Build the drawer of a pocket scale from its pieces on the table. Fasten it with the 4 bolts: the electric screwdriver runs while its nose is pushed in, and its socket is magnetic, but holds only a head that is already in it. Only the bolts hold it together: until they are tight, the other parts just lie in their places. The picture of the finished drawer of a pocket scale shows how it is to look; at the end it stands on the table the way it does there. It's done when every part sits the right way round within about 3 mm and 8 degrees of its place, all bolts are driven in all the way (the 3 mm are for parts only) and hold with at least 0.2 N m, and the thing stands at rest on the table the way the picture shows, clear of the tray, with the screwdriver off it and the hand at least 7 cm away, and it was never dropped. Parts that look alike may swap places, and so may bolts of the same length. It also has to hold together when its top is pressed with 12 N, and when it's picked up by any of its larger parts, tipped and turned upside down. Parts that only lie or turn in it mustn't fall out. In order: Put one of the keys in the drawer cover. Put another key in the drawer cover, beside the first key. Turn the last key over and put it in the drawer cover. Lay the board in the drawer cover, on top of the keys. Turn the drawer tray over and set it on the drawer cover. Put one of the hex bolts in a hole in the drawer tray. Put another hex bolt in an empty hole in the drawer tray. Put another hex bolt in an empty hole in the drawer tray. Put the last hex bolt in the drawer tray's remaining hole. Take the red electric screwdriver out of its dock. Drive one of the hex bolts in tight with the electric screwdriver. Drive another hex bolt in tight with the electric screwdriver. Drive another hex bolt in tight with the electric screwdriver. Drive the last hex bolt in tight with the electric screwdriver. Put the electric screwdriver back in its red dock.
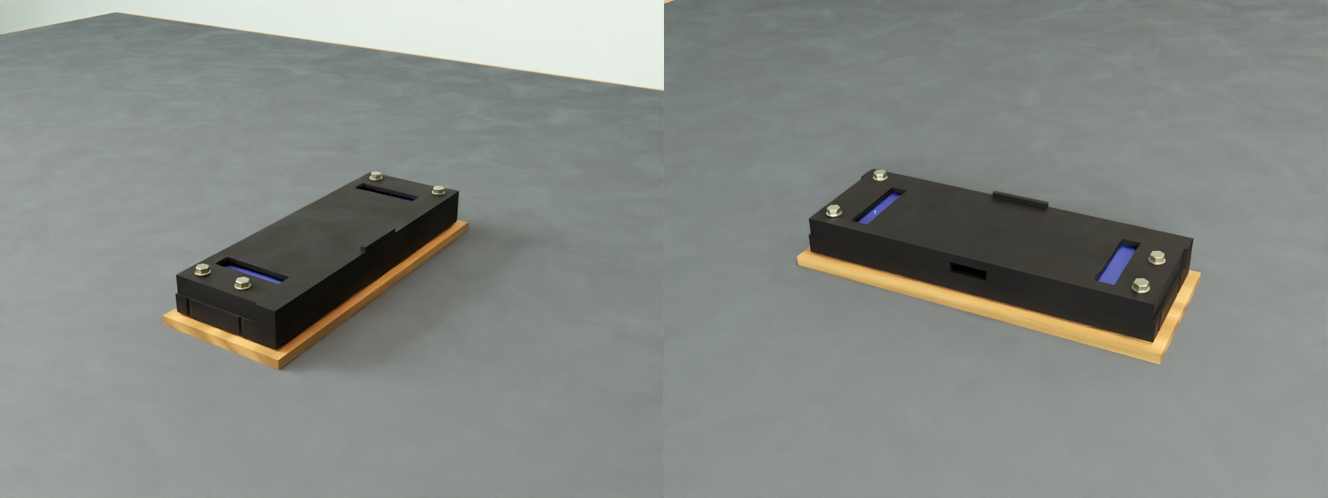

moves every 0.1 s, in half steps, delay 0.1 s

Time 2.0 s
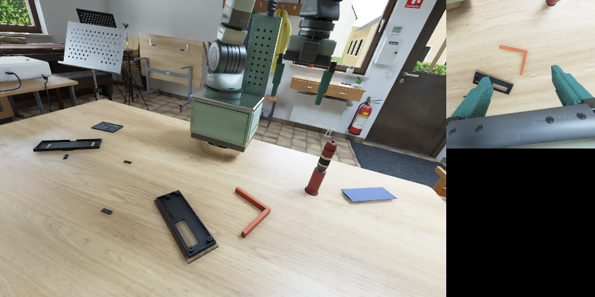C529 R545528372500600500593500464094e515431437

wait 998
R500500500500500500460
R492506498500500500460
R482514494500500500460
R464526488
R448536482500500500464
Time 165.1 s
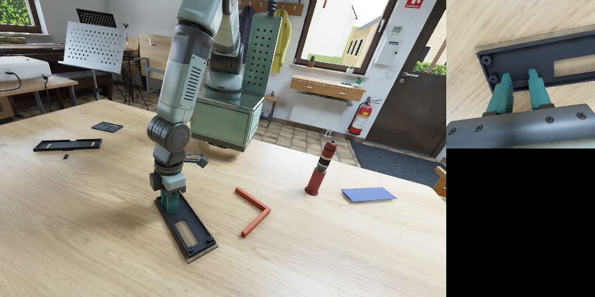C529 R472610353500600500558501419028e490477380

hold
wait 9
R500500500500502498505
hold
R500500500500500500500
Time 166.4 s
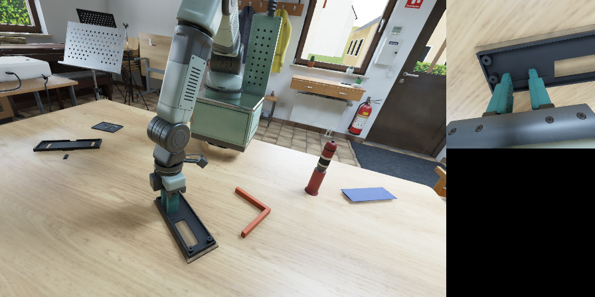C529 R472610353500600500558500419030e490477380

hold
hold
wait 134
R500496500
R500490500
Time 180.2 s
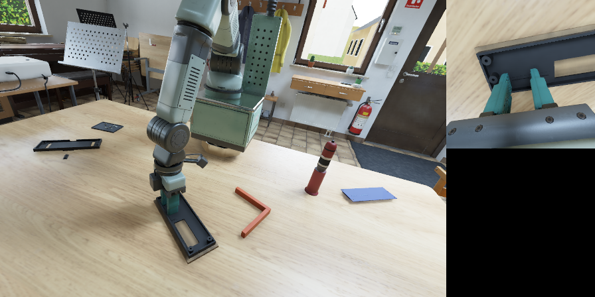C529 R472610353500600500558500419033e490477380

R498478500
R498464500500498500507
R490456504500492500500
R478454512500482500500
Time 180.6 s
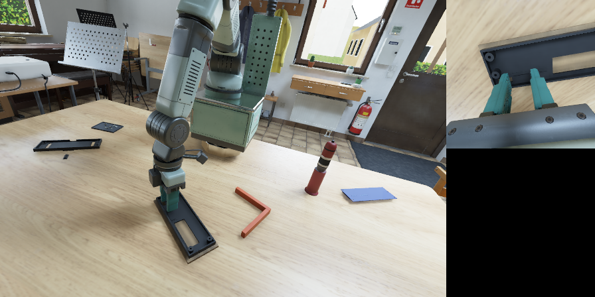C529 R472606353500600500558500419033e491473382

R458458522500470500500
R444466530500456500500
R430476538500446500500
R428484540500442500500
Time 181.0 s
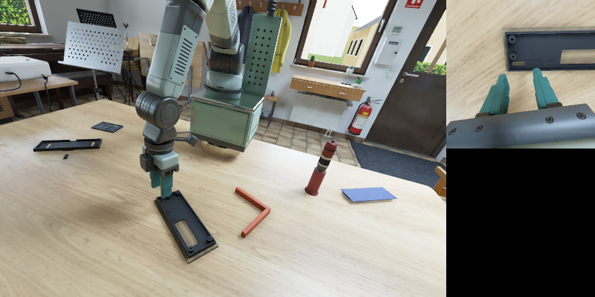C529 R464597358500600500574500433040e485466388

R424490542502438500500
R424494540504438500500
R426496540506438500500
R426496540506438498500
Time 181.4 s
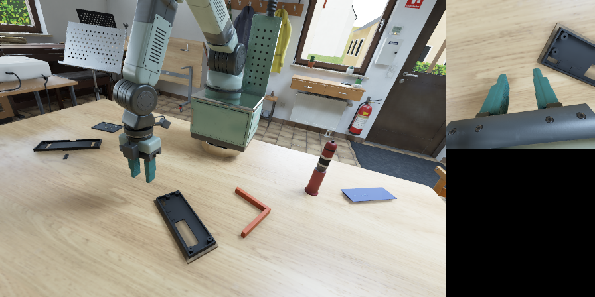C529 R449595366500600501595501470040e471463395

R428498542508438500500
R422500548512438502500
R424502544514440504500
R418504544518438504500
